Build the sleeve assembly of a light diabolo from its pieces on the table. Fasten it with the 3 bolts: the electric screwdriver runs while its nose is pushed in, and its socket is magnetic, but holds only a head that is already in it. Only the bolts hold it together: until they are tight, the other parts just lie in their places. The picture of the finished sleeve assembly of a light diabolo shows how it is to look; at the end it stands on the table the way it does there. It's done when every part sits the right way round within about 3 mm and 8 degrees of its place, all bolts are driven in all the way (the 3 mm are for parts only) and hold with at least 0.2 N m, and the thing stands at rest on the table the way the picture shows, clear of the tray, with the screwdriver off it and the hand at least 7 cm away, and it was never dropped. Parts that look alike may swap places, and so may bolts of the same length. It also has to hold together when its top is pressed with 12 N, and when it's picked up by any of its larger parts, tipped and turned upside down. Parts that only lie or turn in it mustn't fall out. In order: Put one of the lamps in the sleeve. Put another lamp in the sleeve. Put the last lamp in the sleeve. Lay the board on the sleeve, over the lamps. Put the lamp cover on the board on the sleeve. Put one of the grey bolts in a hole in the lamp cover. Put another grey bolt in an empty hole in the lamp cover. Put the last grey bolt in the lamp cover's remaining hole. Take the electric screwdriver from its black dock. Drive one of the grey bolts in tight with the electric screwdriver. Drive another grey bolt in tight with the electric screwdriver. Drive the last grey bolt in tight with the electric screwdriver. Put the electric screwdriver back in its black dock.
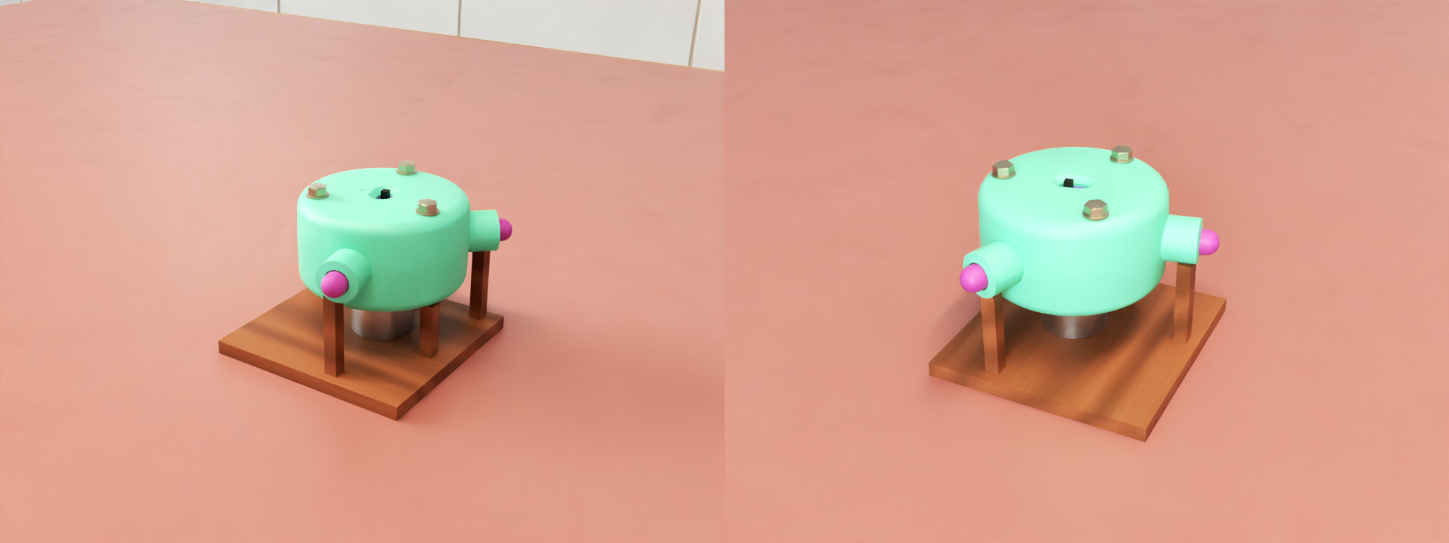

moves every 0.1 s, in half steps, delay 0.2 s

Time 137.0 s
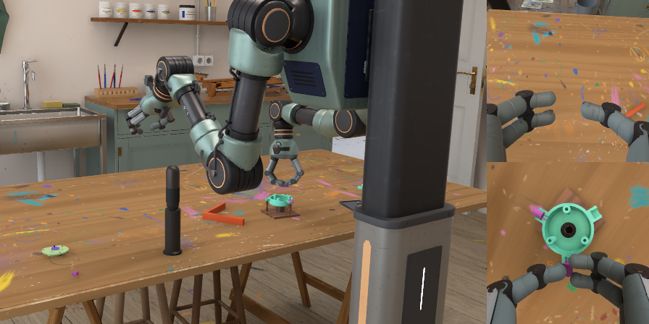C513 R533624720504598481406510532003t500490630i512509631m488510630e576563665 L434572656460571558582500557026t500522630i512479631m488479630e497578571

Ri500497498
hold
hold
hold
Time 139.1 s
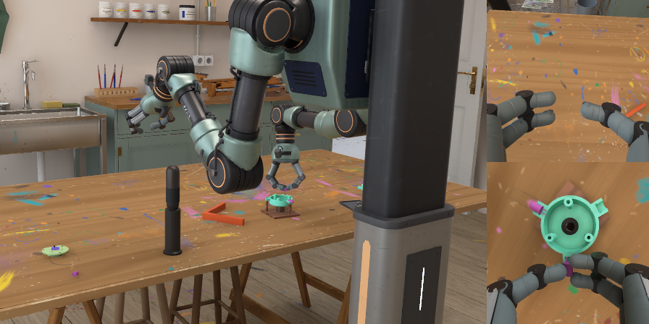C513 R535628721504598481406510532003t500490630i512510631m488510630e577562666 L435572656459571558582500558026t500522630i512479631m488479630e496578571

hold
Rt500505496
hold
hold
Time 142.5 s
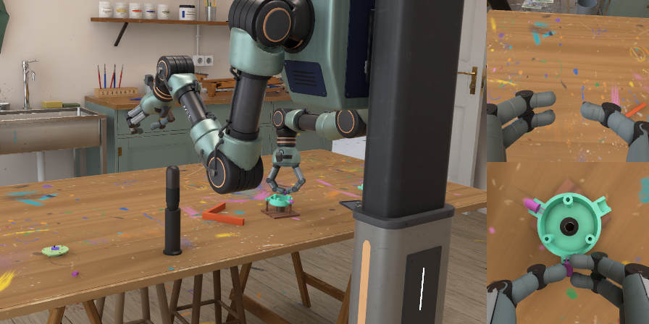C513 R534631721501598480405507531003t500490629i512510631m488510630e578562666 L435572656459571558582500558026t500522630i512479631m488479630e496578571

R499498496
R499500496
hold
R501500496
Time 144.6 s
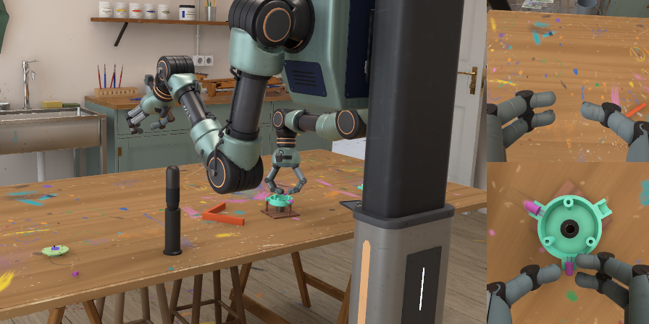C513 R534630720501598481405507531016t500483629i512517631m488516630e578563665 L435572656459571558582500558026t500522630i512479631m488479630e496578571

R501482498
R501486496
R501492496
hold
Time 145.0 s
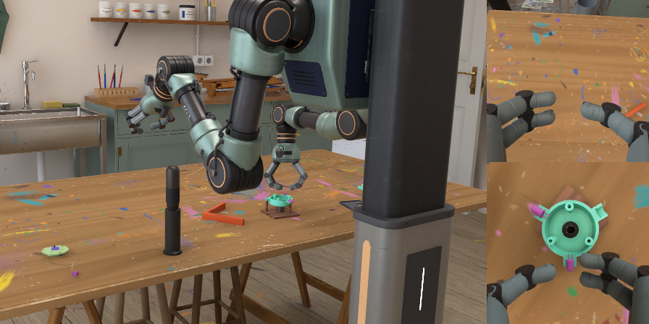C513 R534627720501598481405507531025t500478630i512520631m488520630e578564665 L435572656459571558582500558026t500522630i512479631m488479630e496578571

hold
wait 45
R497498497506502502500
R491502495511502504500
R483506494519504507500
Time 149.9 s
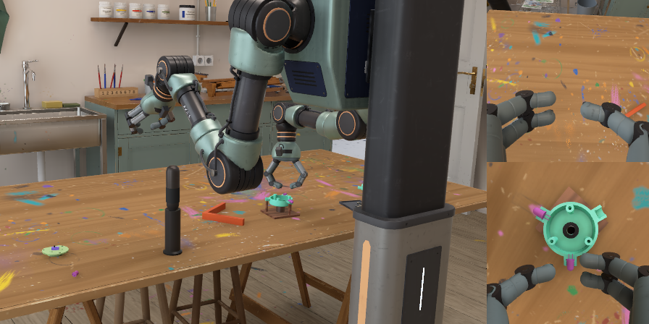C513 R534626719501598481405507531026t500478630i512521631m488521630e578564664 L435572656459571558582500558026t500522630i512479631m488479630e496578571

R476508495522504510500
R478510496522504510500
R484512498520504509500
R490512498515504506500
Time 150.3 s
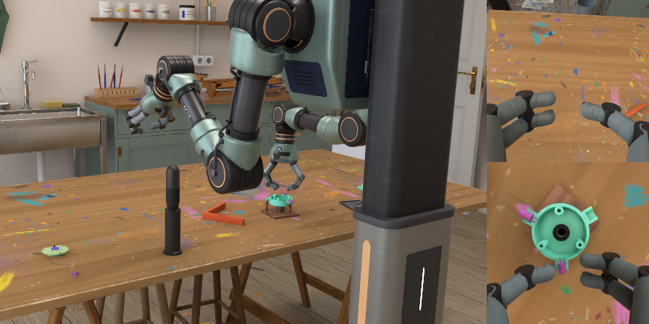C513 R531627719496600492406499534026t500478630i512521631m488521630e579568658 L435572656459571558582500558026t500522630i512479631m488479630e496578571

R496510499508502503500
R498508499
R501504498
R501502498
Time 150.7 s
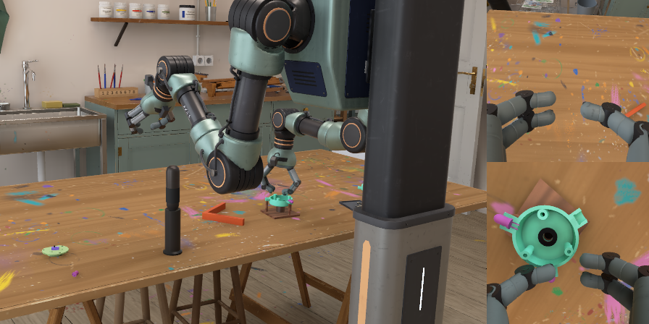C513 R528630719492600503407492535026t500478630i512521631m488521630e580571653 L435572656459571558582500558026t500522630i512479631m488479630e496578571

hold
hold
hold
hold
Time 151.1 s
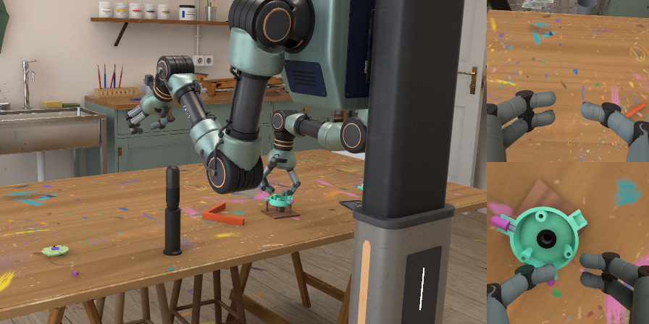C513 R528631719492600503407491535025t500478629i512521631m488521630e579571653 L435572656459571558582500558026t500522630i512479631m488479630e496578571

hold
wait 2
R501498498t500499501
R503494499
R503490499
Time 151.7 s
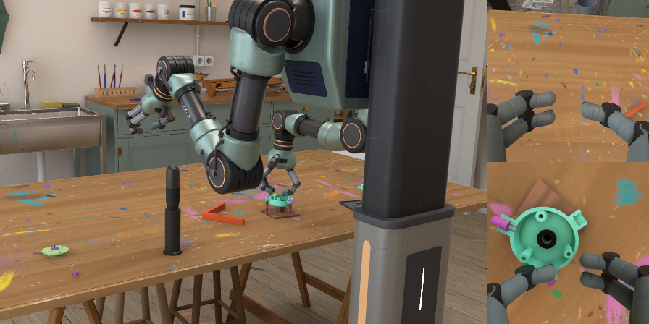C513 R528631719492600503407492535025t500478629i512521631m488521630e579571653 L435572656459571558582500558026t500522630i512479631m488479630e496578571

R504486499
R511482500
R519482501t500501499
R524484505
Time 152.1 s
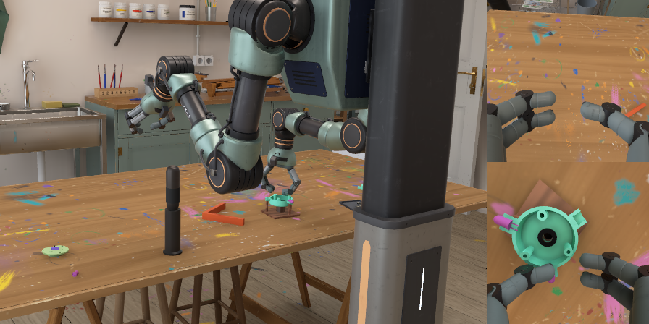C513 R528629719492600503407491535026t500477630i512521631m488521630e580571653 L435572656459571558582500558026t500522630i512479631m488479630e496578571

R526486505
R522488504
R515490501
hold
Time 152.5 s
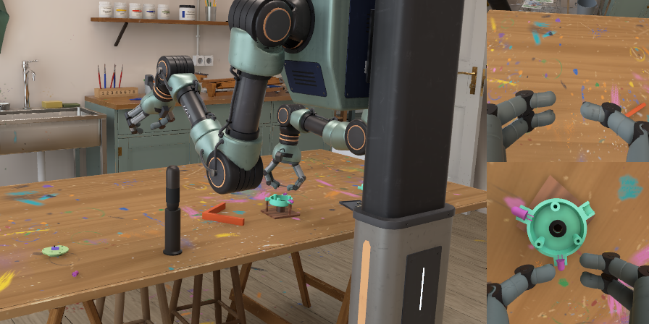C513 R532626720492600503407491535026t500478629i512521631m488521630e583572653 L435572656459571558582500557026t500522630i512479631m488479630e496578571

hold
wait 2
R503498499
hold
hold
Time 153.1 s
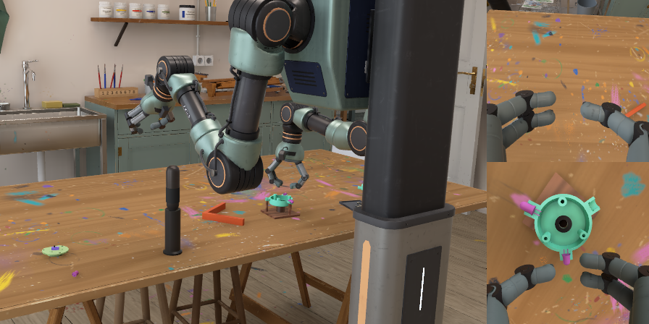C513 R534625720492600503407491535026t500478629i512521631m488521630e584572653 L435572656459571558582500558026t500522630i512479631m488479630e496578571

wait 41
R497500497
R493502495501500503500
R485504494
R479508492502500505500
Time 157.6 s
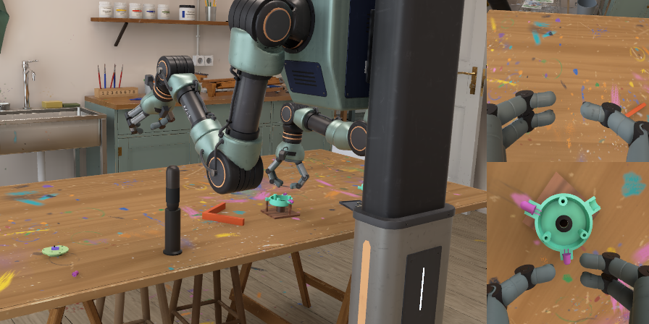C513 R534625720492600502407491535026t500478629i512521631m488521630e584572653 L435572656459571558582500558026t500522630i512479631m488479630e496578571

R477510494502498505500
R482512491502498505500
R487512495
R493512495
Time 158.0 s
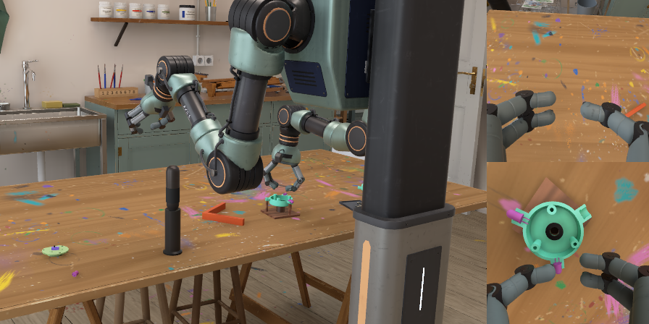C513 R530627719489599504407488535026t500478629i512521631m488521630e583572652 L435572656459571558582500558026t500522630i512479631m488479630e496578571

R498508499
R501504498
R503502499
hold
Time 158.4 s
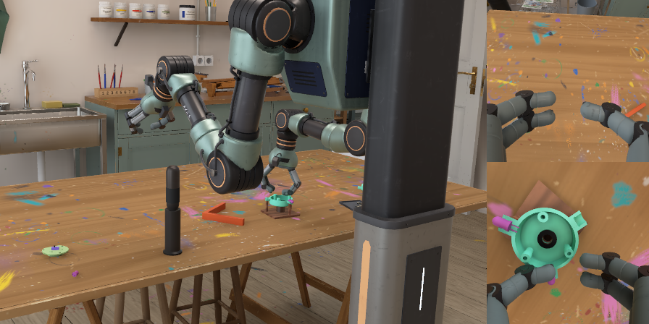C513 R528630719488599504407487534026t500478629i512521631m488521630e582572651 L435572656459571558582500558026t500522630i512479631m488479630e496578571

hold
hold
hold
hold
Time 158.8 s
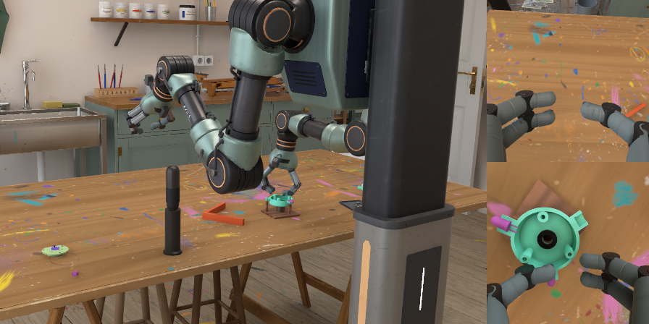C513 R528630719488599504407487534025t500478629i512521631m488521630e582572651 L435572656459571558582500558026t500522630i512479631m488479630e496578571

R501498498
Rt500500501
R501496498
R501492498
R501488498
R503486499
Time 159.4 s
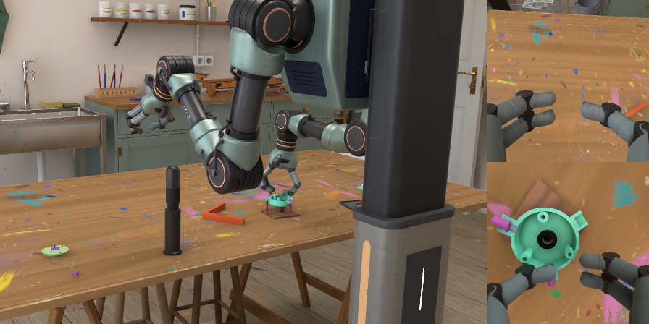C513 R528630719488599504407487534025t500478630i512521631m488521630e582572651 L435572656459571558582500558026t500522630i512479631m488479630e496578571

R510484502
R520484503
R526486505
R526488503
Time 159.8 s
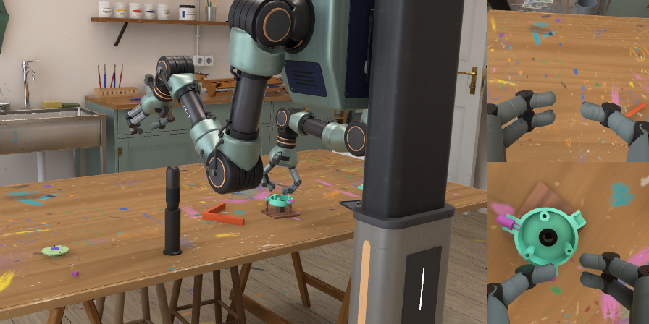C513 R529628719488599504407487534025t500478630i512521631m488521630e582572651 L435572656459571558582500558026t500522630i512479631m488479630e496578571

R520490503
R515492501
hold
hold
